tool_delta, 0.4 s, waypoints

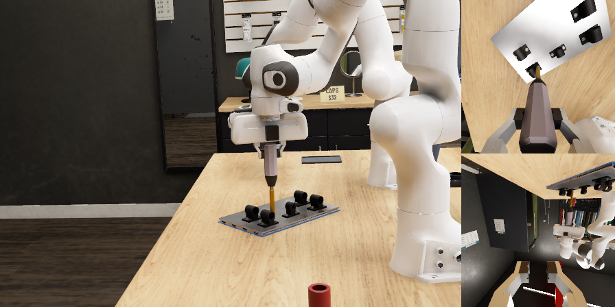R 49 415 2246, -35 18 -92, 93 0 -36, 22. L 84 395 1757, 0 100 1, 99 0 12, 33. Camera 600, -1 22 98, 100 5 0

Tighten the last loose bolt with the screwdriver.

R500500500500501500500 L500501505500501501490
